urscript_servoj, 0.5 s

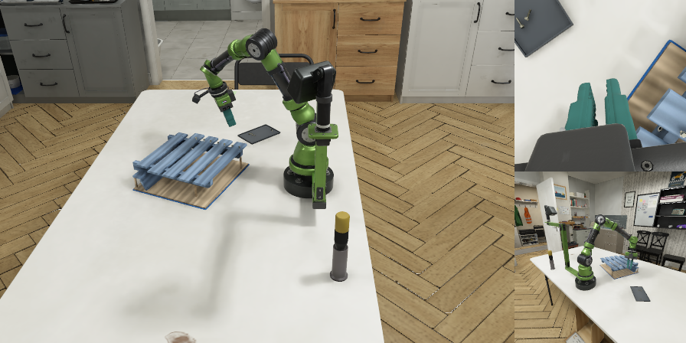R joints -3 24 -41 106 -19 75 100, 287 -224 131, -26 -10 -96, -35 94 0, 14. Camera 27 1501 971, 8 -85 -52, -100 -8 -3
servoj([-0.0443, 0.4262, -0.7098, 1.8489, -0.3288, 1.3160, 1.7513])
rq_move(217)

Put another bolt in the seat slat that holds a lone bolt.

servoj([0.1643, 0.7210, -0.7477, 1.7161, -0.3574, 1.3298, 1.6960])
rq_move(228)
